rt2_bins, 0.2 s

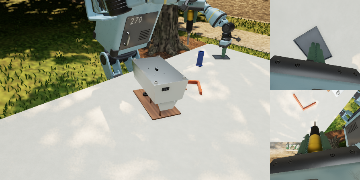R 476 -50 394, -25 44 -86, -87 -49 1, 31. L 375 612 20, 5 0 -100, 10 -100 1, 2. Base. Camera 1072 -947 620, -63 59 -51, 67 74 1

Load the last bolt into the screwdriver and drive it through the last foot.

0 128 128 128 128 128 128 255 129 120 147 127 124 102 254 128 128 128
